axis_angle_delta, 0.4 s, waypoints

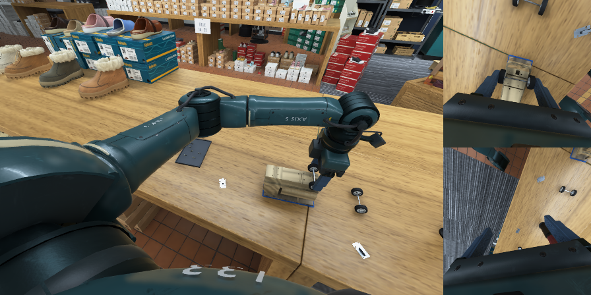R 399 -284 285, -1 0 -100, 71 71 -1, 110. L 517 24 105, 9 3 -100, -94 -34 -9, 71. Base. Head 35 42. Camera 98 48 502, 61 43 -67, 57 -82 0

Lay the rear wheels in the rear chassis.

right position: 0.0 0.0 0.0
left position: 0.2 0.0 -1.1; rotation: 0.40 -0.90 0.14 1.2; gripper: 6.7
base: 0.0 0.0 0.0
head: -0.1 0.0
